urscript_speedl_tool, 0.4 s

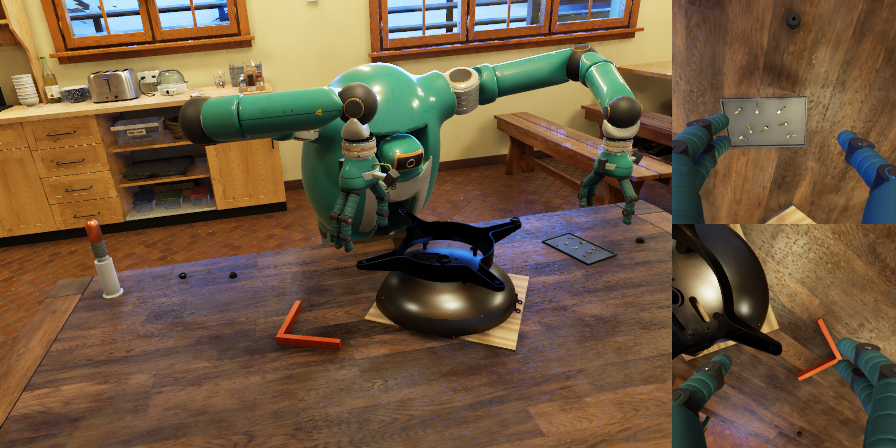R 23 388 826, 0 100 0, -67 0 -75, 101, tips 0 -59 146, 12 59 147, -12 59 147. L 620 498 1084, -1 100 1, 32 1 -95, 104, tips 0 61 146, 12 -60 147, -12 -60 147. Base. Camera 614, -3 41 91, 100 8 0

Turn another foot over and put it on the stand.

speedl(in_tool([-0.034, 0.044, -0.025, 0.00, 0.00, 0.00]), a=5) # right
rq_move(8) # right
set_thumb([0.000, -0.021, -0.002]) # right
set_index([0.000, 0.020, -0.002]) # right
set_middle([0.000, 0.020, -0.002]) # right
speedl(in_tool([0.179, 0.019, 0.063, 0.01, -0.01, -0.53]), a=5) # left
rq_move(6) # left
set_thumb([0.000, 0.018, 0.000]) # left
set_index([0.000, -0.019, 0.000]) # left
set_middle([0.000, -0.019, 0.000]) # left
set_base([0.000, 0.000, 0.000])
